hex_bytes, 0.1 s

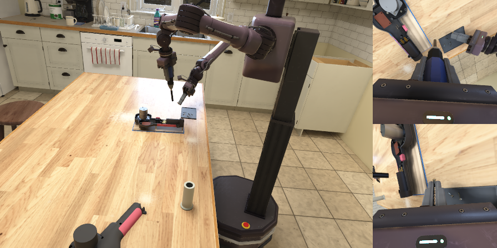R 21 650 1441, -42 70 -58, 10 67 74, 2. L -47 449 1316, 19 96 19, 50 -26 83, 32. Base. Camera 725, 4 48 87, 100 -9 0

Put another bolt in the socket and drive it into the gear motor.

8287BE81F8D58A3617FFF8057F5817800800800FFF800800800
